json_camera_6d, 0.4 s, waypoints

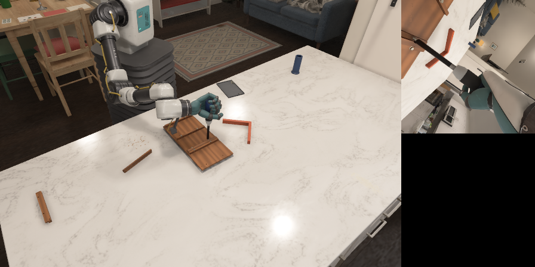R 92 -76 1050, 94 30 -17, 32 -57 76, 0, tips 35 61 104, 20 35 71, 5 34 70, -9 31 65, -23 36 55. Base. Camera 832, -1 -74 -67
{"arm": {"position": [0.092, -0.076, 1.050], "rotation": [-0.125, 0.769, 0.627, 0.319, -0.568, 0.759], "gripper": 0.000, "thumb": [0.035, 0.061, 0.104], "index": [0.020, 0.035, 0.071], "middle": [0.005, 0.034, 0.070], "ring": [-0.009, 0.031, 0.065], "little": [-0.023, 0.036, 0.055]}, "base": [0.000, 0.000, 0.000]}

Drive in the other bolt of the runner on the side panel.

{"arm": {"position": [0.093, -0.071, 1.053], "rotation": [-0.112, 0.772, 0.626, 0.321, -0.568, 0.758], "gripper": 0.000, "thumb": [0.034, 0.063, 0.103], "index": [0.020, 0.044, 0.058], "middle": [0.006, 0.044, 0.058], "ring": [-0.010, 0.041, 0.051], "little": [-0.021, 0.043, 0.051]}, "base": [0.000, 0.000, 0.000]}
